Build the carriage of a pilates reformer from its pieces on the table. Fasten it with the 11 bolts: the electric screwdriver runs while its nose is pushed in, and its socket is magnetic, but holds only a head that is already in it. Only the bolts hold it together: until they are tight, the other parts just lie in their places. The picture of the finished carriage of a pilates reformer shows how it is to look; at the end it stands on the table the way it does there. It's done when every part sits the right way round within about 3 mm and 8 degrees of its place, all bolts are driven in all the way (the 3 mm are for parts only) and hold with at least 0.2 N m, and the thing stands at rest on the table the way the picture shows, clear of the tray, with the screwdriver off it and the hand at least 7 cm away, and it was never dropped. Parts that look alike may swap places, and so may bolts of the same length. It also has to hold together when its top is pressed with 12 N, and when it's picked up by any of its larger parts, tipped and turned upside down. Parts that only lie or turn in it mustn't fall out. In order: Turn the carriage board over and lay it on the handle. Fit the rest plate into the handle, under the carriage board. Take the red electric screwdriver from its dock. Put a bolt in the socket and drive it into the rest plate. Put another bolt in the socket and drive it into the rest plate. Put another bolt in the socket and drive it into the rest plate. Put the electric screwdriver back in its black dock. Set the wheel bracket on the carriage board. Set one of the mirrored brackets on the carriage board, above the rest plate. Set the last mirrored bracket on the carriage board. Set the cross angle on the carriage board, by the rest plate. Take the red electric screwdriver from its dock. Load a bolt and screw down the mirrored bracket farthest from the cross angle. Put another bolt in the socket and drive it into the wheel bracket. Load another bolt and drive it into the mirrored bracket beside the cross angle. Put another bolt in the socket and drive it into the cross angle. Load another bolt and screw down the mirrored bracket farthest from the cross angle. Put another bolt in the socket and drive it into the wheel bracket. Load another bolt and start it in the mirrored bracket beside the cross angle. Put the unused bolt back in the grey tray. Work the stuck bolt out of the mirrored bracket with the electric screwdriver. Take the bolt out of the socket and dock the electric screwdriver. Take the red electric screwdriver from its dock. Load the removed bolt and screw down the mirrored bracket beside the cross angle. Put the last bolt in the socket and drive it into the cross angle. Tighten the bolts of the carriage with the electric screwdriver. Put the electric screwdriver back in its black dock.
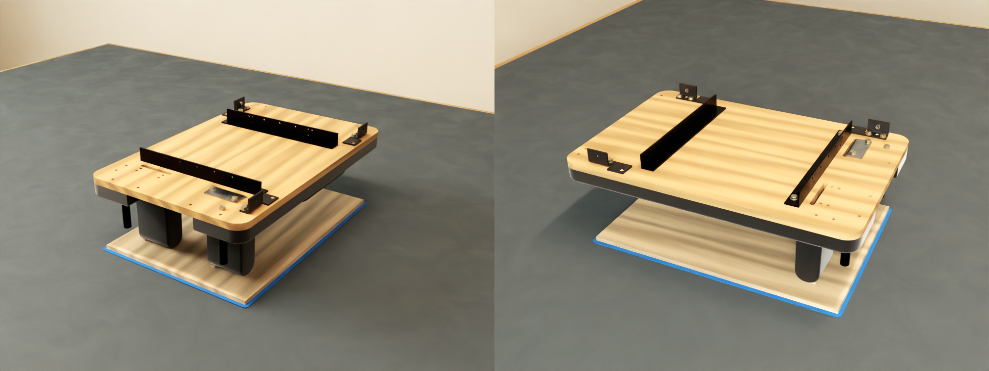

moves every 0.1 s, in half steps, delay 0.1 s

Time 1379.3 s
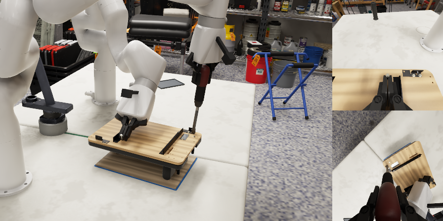C524 R529582495493600502418496442034e434522456 L474624480470562428407500538002e433519578

hold
hold
hold
hold
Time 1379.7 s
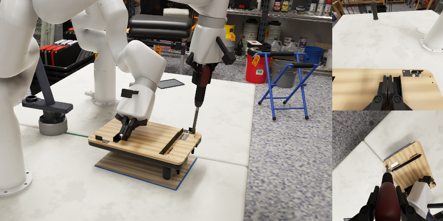C524 R529582495493600502418496442034e434522456 L474624480470562428407500538002e433519578

hold
hold
hold
hold
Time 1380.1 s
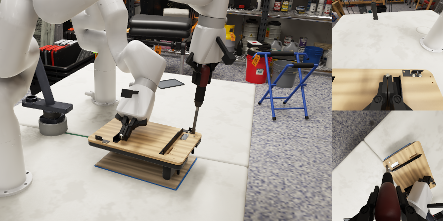C524 R529582495493600502418496442034e434522456 L474624480470562428407500538002e433519578

hold
hold
hold
hold
